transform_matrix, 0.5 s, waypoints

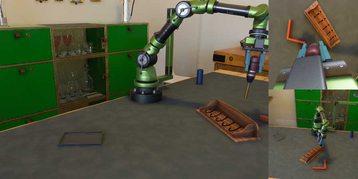R 503 91 225, 7 -23 -97, -83 -55 7, 39. Camera 920 -933 443, -71 65 -29, 68 74 0
matrix: 0.546 -0.835 0.067 0.503 -0.805 -0.546 -0.232 0.091 0.230 0.072 -0.970 0.225; gripper: 0.039

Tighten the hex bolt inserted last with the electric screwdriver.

matrix: -0.018 -0.999 -0.043 0.518 -0.934 0.032 -0.357 -0.033 0.358 0.034 -0.933 0.220; gripper: 0.000
